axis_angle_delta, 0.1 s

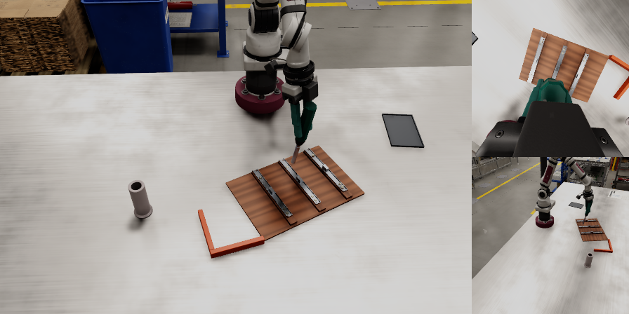R 355 73 934, 13 16 -98, 64 -76 -4, 27. Camera 1082 -115 1591, -70 2 -72, 3 100 0

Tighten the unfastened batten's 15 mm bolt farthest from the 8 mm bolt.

position: -2.7 2.4 0.6; rotation: 0.35 -0.47 0.81 7.3; gripper: 0.0
